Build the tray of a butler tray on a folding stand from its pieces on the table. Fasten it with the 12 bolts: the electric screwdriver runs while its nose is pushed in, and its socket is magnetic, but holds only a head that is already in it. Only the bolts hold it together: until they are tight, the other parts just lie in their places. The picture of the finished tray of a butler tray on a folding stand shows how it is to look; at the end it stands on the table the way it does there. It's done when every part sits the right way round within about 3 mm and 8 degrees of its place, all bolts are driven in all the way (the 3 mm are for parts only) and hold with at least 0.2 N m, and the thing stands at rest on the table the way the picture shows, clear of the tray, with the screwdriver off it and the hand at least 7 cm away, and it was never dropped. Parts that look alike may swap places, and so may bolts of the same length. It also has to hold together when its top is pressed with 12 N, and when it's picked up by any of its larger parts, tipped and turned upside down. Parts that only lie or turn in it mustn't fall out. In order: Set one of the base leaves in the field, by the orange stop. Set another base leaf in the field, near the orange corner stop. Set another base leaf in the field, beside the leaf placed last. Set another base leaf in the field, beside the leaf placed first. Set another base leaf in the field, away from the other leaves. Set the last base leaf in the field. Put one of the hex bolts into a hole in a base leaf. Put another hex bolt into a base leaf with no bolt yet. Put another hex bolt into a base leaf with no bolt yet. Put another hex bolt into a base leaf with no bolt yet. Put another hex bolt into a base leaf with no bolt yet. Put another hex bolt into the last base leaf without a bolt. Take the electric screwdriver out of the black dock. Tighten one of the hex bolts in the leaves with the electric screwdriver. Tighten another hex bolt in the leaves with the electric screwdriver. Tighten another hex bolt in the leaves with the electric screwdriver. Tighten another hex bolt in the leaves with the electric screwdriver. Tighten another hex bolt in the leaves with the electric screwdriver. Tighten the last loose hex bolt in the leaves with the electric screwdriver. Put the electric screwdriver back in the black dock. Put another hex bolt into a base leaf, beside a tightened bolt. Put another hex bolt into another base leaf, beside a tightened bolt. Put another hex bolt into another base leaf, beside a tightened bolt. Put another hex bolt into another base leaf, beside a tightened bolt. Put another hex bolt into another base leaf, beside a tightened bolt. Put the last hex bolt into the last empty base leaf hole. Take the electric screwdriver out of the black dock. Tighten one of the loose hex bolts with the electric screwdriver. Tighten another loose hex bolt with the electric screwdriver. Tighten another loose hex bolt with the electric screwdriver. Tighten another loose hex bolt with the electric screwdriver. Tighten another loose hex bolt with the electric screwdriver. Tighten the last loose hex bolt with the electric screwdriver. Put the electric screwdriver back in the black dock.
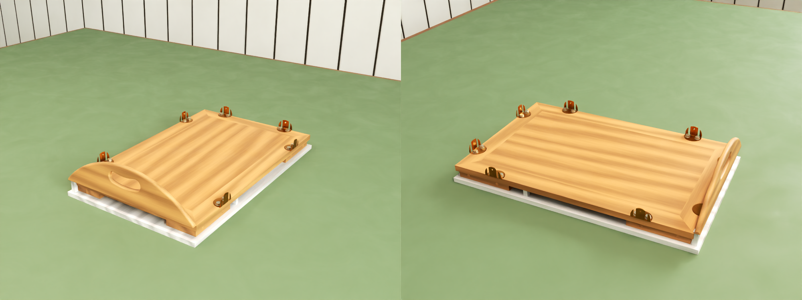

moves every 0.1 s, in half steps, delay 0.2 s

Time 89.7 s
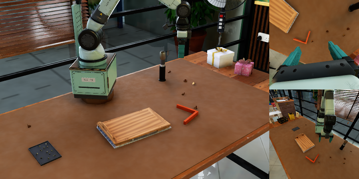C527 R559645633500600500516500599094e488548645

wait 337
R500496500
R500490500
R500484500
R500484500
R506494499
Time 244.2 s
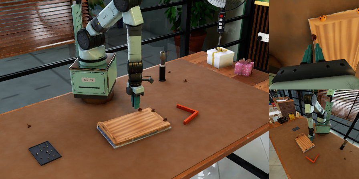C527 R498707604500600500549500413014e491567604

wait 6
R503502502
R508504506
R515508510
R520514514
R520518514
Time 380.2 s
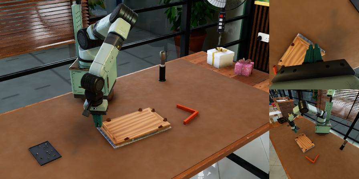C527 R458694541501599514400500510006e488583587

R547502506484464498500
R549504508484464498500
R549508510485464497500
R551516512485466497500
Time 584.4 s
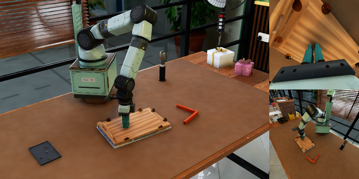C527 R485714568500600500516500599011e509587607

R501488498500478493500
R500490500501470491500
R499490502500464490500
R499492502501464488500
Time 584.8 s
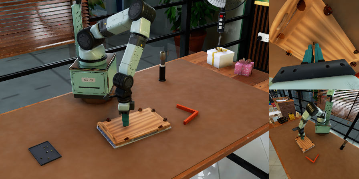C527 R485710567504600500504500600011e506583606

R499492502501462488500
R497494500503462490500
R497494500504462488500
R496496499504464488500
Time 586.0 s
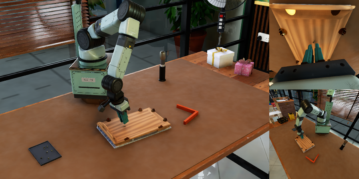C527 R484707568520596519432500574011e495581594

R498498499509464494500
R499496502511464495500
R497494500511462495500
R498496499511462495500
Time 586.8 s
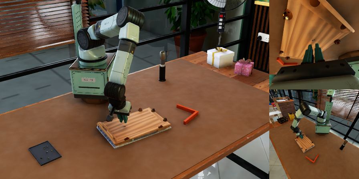C527 R483705568512590542404500528011e494587590

R499496502513462499500
R499498502512462501500
R499496502512462501500
R497496500512464501500
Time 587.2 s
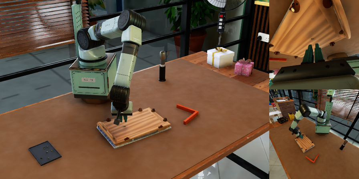C527 R482704568500586551400500501011e496591589

R497496500512464504500
R497496500512464504500
R497496500512462504500e535530520
R498496499509462504500e548540532
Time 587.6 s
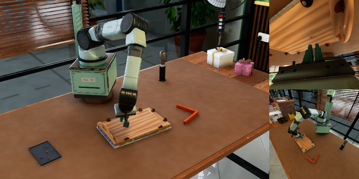C527 R482703568484581556404500473011e499595590

R500496500510462507500e549540538
R497496500510464507500e543538536
R497496500510464507500e544542541
R497496500510462507500e547546548
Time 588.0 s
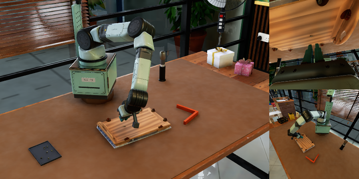C527 R482702568466576555414500448011e507602595

R497496500509462509500e546546553
R497496500507462510500e543548557
R497496500507462510500e538542557
R497496500506464509500e534538556
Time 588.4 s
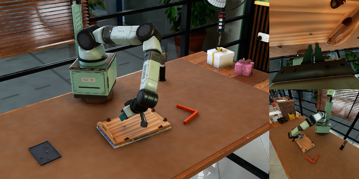C527 R481702568448570549432500427011e516611605

R497494500506462509500e534544563
R497494500505462511500e530548568
R497494500505464511500e525540565
R496492499505466511500e520534561
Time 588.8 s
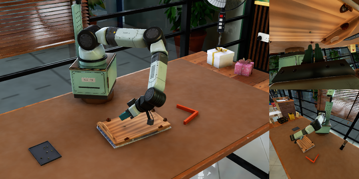C527 R480701569432564535454500411011e524620617

R496494499503470510500e515534558
R497500500501476508500
R497504500501484506500e507528535
R499510502500492503500
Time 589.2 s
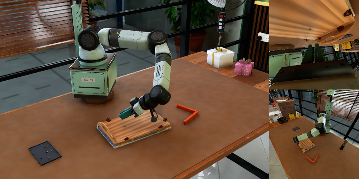C527 R480699569421558519477500403011e528628630

R500510500e501524513
R500508500
hold
R500500500
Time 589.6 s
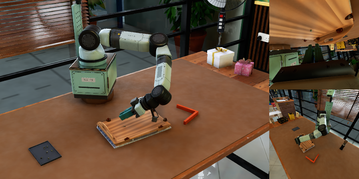C527 R479701569418556513484500401011e529633635

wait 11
R500502500
R503508500
R503512500
R503512500
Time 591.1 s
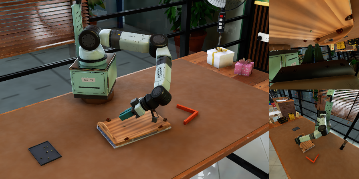C527 R479701569418556513484500401011e529634635

R503510500
R503510500
R503512500
R504512498
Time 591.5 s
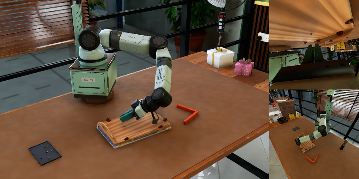C527 R480703569418556513484500401011e529635634

R506512499
R503512500
R503512500
R503512500
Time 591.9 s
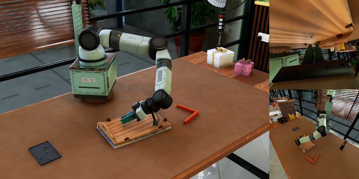C527 R481706568418556513484500401011e528637633

R503512500
R503512500
R503510500
R500508500
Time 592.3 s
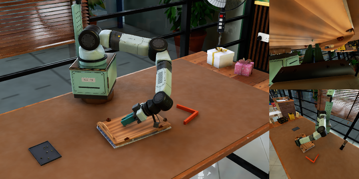C527 R481708568418556513484500401011e528638633

R500506500
R500506500
hold
R500502500
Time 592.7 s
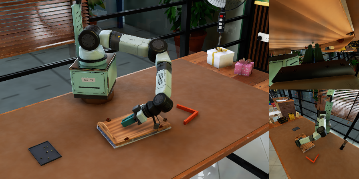C527 R482710568418556513484500401011e528639633

R500502500
hold
hold
hold
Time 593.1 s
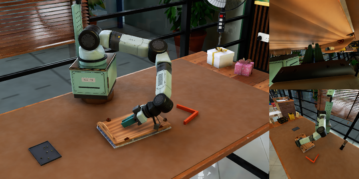C527 R482711568418556513484500401011e528640633

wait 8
R500502500
hold
R502502501
hold
hold
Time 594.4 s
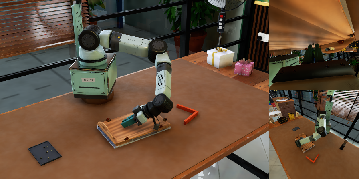C527 R482711568418556513484500401011e528640632

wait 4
R498500499
R498502499
hold
hold
hold
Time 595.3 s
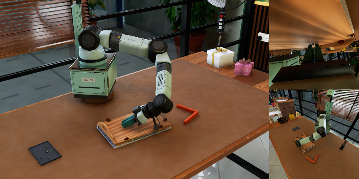C527 R482711568418556513484500401011e528640632

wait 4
R500500500500500500495
hold
hold
hold
R500500500500500500497
hold
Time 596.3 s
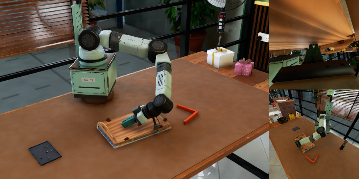C527 R482712568418556513484500401007e528640632

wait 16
R500498500
R500494500
R500490500
R500484500
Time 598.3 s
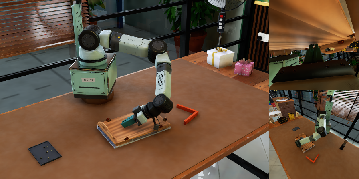C527 R482711568418556513484500401006e528640632

R500482500500506497500
R500484500500514497500
R497488500499522494500
R492492504497528493500
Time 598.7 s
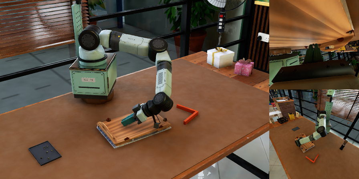C527 R482708568419557515481500402006e528637631

R491496506497534490500
R491498506497536490500
R494498505496538492500
R492500504496538492500
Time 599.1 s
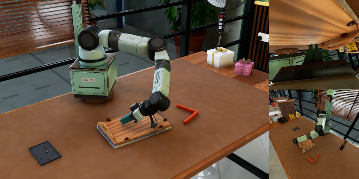C527 R480707569426561528464499407006e526634625

R493500503494536491500
R494500505494536491500e486490465
R494500505493538493500
R492500504495538494500
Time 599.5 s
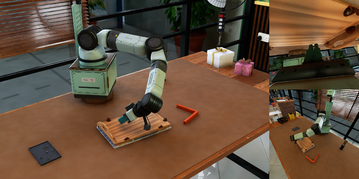C527 R479707570442567546438499422006e523630614

R493500503493538493500
R495500504492538494500
R495500504492536494500
R496500502492536494500
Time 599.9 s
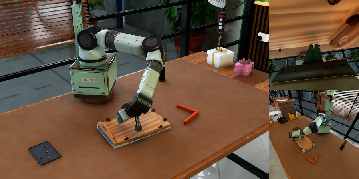C527 R478707571457571556421500439006e520628609

R494500501491538496500
R495500504490538497500
R495500504490536497500e492490487
R495500504491536499500
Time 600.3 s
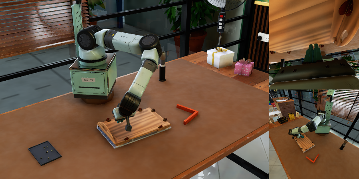C527 R477707571476576560407500463006e517625604

R495500504491538499500
R496500502490538497500
R496500502490538497500
R496500502490536500500e495492494
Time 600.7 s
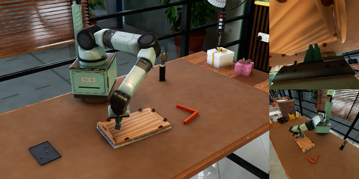C527 R476707572493581559401499489006e515622601

R496500502492536501500
R496500502490536503500
R496500502490538503500
R496500502490538503500
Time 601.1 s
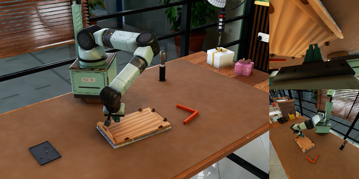C527 R475707572508585553401500516006e514619599

R494500501490536503500
R493500503492536504500e502494504
R495500504492538504500
R496500502491536506500
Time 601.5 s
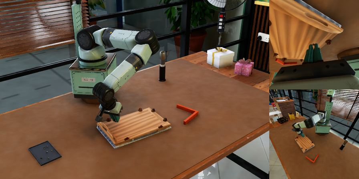C527 R474707573520588543409500542006e513616599

R496500502491536506500
R496500502493536507500e507494510
R495500504494538508500
R495500504494538508500
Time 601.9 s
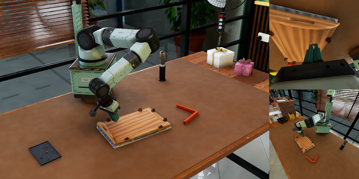C527 R473707573526591531424500565006e514614600

R495500504494536508500
R495502504494536508500e510496517
R495500504494538508500
R493500503496538509500
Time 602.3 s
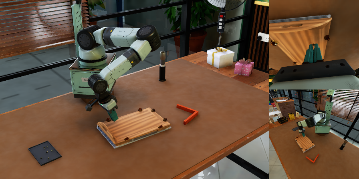C527 R471707574528594518447500585006e516613603

R495500504496536509500e510496520
R495500504497538510500
R496500502497538510500
R496500502499536509500e511496523
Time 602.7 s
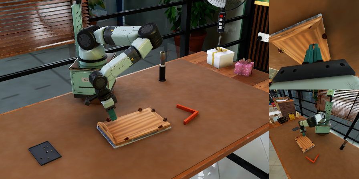C527 R470707575526596509469500595006e517612606

R495500504499536509500
R495500504500536510500
R495500504500538510500
R495500504502538511500e510496524
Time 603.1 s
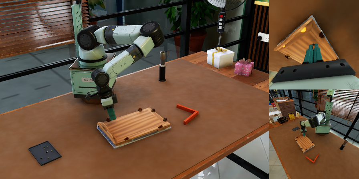C527 R469707575520598501495500600006e520610611

R495500504502538511500
R495500504503536510500
R495500504503536510500
R493500503503536510500e507496515
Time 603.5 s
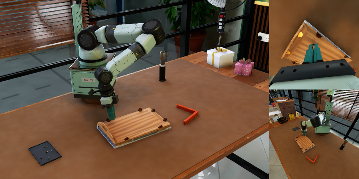C527 R468707576512599497523500597006e522609616

R495500504503538510500
R495500504504538508500
R493500503506538509500e501496506
R492500504507538507500
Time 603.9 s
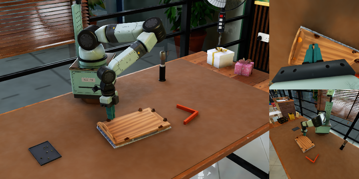C527 R467707577505600497548500588006e523607618

R492500504507536507500
R491498506507536507500e498498496
R491500506507536507500
R491502506507532505500
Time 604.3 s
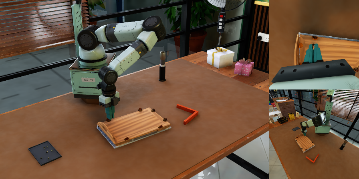C527 R466707578499600501570500571006e522606619

R494506505505526503500
R494512505505518503500
R497516505503510502500
R497514505
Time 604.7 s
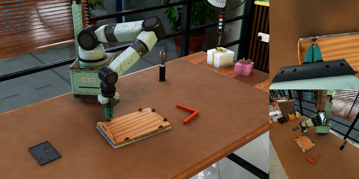C527 R464707579496600507585500553006e522606617

R498510503500502500500e502514497
hold
hold
hold
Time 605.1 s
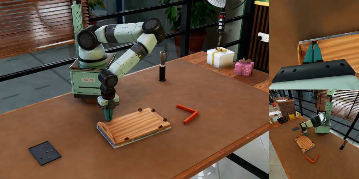C527 R463710580495600508587500549006e522609616

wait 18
R500502500
R500506500
R497508500
R497508500
